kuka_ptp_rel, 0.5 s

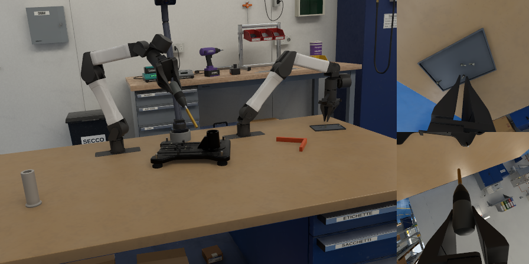R joints 61 -20 102 45 126 38, 285 -54 1045, 83 29 -48, -20 95 23, 37. L joints -86 41 66 72 93 42, 110 714 802, -6 2 -100, -79 -61 4, 11. Camera 1686 -300 1251, -94 22 -26, 24 97 -6

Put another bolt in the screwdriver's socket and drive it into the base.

R: GRIP(27.2)
L: PTP_REL {A1 2.18, A2 -2.03, A3 1.15, A4 0.73, A5 -1.25, A6 -26.13}
